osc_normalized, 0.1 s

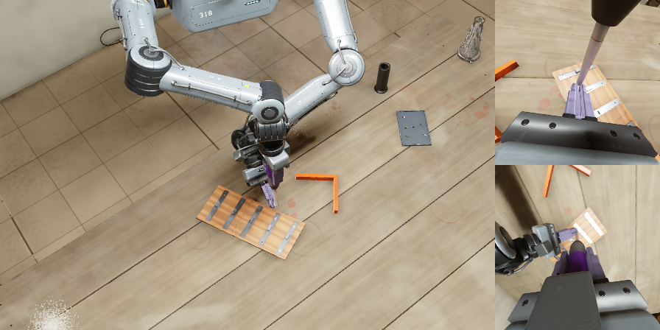R 489 -15 251, 0 1 -100, 97 22 0, 33. L 473 -17 78, 77 13 -63, 17 -98 0, 2. Base. Camera 1356 -250 1563, -57 11 -81, 28 96 -7

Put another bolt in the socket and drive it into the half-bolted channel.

[0.000, 0.000, 0.000, -0.005, -0.002, 0.291, 1.00, 0.000, 0.000, 0.000, 0.000, 0.000, 0.000, 0.99, 0.000, 0.000, 0.000]
